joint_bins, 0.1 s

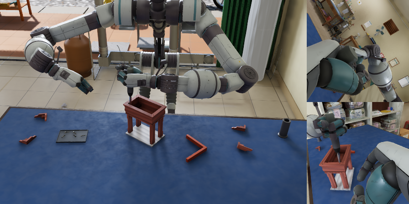R joints 60 70 -29 106 122 -71 -14, 584 -305 1012, -39 47 -79, 69 72 8, 2, tips 24 42 133, 27 75 135, 9 54 93. L joints 78 36 -63 113 133 -30 24, 541 -157 1099, -66 -75 4, -75 66 1, 0, tips 48 -77 128, 30 -51 81, 8 -50 81. Torso joints 436. Base. Camera 1868 103 1803, -83 -6 -55, -7 100 0

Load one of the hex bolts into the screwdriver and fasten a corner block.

128 128 128 128 128 128 128 5 128 128 128 128 128 128 128 128 128 128 128 128 128 128 128 128 0 128 128 128 128 128 128 127 127 128 128 128 128 128
